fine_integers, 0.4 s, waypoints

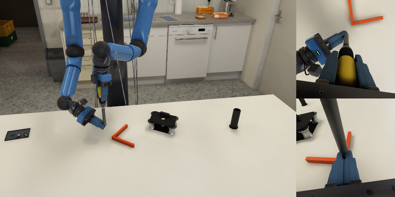R 467 -90 87, 38 81 -44, 90 -43 0, 5. L 471 -81 254, 4 -7 -100, 87 50 0, 32. Base. Camera 1479 -25 802, -86 14 -49, 16 99 1
46658,-8983,8665,-19145,-12182,-12024,476,47104,-8090,25383,15366,26521,-631,3154,0,0,0

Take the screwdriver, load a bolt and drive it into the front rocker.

46544,-9167,8859,-18943,-11989,-12154,26,47070,-8088,25475,13941,27243,-602,0,1,-4,0
